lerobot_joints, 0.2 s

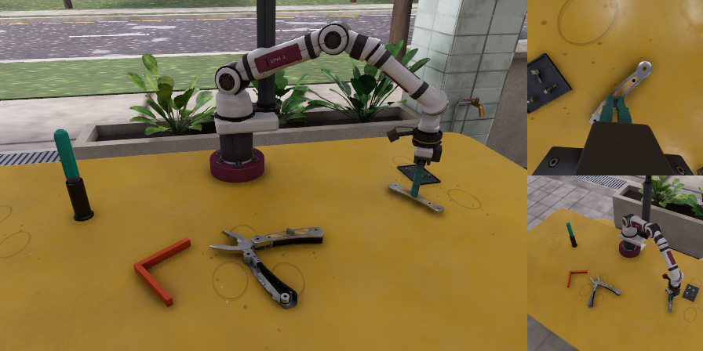R joints -60 61 64 -17 64 -16, 264 452 31, 0 1 -100, 85 -53 -1, 7. Camera 1041 -95 548, -87 15 -48, 17 99 0
{"j1.pos": -59.5, "j2.pos": 60.8, "j3.pos": 64.2, "j4.pos": -17.4, "j5.pos": 64.1, "j6.pos": -16.4, "grip.pos": 9}

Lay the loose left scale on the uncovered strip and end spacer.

{"j1.pos": -56.8, "j2.pos": 55.4, "j3.pos": 70.5, "j4.pos": -17.4, "j5.pos": 63.3, "j6.pos": -8.3, "grip.pos": 0}
